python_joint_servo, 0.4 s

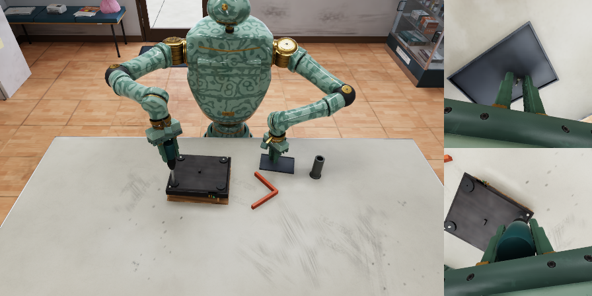R joints 105 39 -83 87 121 -102 39, 607 -195 220, 19 16 -97, 65 -76 0, 37. L joints 80 51 -93 123 -143 97 -10, 401 203 15, 1 0 -100, -81 -59 0, 17. Torso joints 244. Base. Camera 1397 13 991, -73 -3 -68, -3 100 0
right.servo_j([1.829, 0.687, -1.456, 1.512, 2.114, -1.772, 0.674])
right.gripper.move(0.037)
left.servo_j([1.392, 0.896, -1.615, 2.147, -2.490, 1.700, -0.174])
left.gripper.move(0.017)
torso.move(0.244)
base.move(0.000, 0.000, 0.000)

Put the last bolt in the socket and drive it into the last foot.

right.servo_j([1.819, 0.687, -1.457, 1.511, 2.104, -1.763, 0.668])
right.gripper.move(0.027)
left.servo_j([1.404, 0.901, -1.610, 2.156, -2.481, 1.712, -0.179])
left.gripper.move(0.012)
